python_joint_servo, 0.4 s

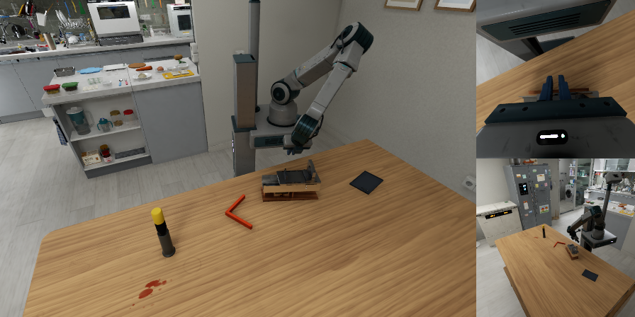R joints 47 44 -57 130 -149 -62 -36, 29 -267 182, 0 51 -86, 100 -6 -4, 11. Torso joints 575. Base. Camera -304 -1138 811, 9 80 -59, 99 -12 -2
arm.servo_j([0.821, 0.769, -1.003, 2.262, -2.594, -1.081, -0.634])
arm.gripper.move(0.011)
torso.move(0.575)
base.move(0.000, 0.000, 0.000)

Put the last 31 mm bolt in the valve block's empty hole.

arm.servo_j([0.598, 0.824, -1.087, 2.169, -2.548, -1.254, -0.206])
